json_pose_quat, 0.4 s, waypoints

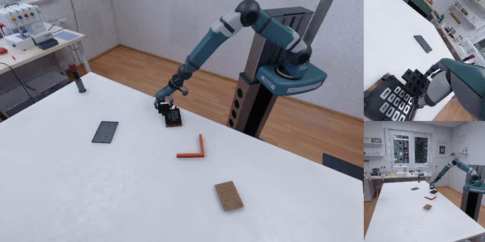R -73 -637 71, -4 1 -100, -17 -98 0, 40, tips 15 9 124, 15 83 125, 6 45 63. Base. Camera 725 -802 780, -67 23 -71, 31 95 2
{"arm": {"position": [-0.073, -0.637, 0.071], "rotation": [0.002, -0.996, 0.087, 0.019], "gripper": 0.040, "thumb": [0.015, 0.009, 0.124], "index": [0.015, 0.083, 0.125], "middle": [0.006, 0.045, 0.063]}, "base": [0.000, 0.000, 0.000]}

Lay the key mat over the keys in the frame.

{"arm": {"position": [-0.060, -0.594, 0.058], "rotation": [0.002, -0.996, 0.088, 0.021], "gripper": 0.025, "thumb": [0.017, 0.021, 0.123], "index": [0.017, 0.072, 0.124]}}
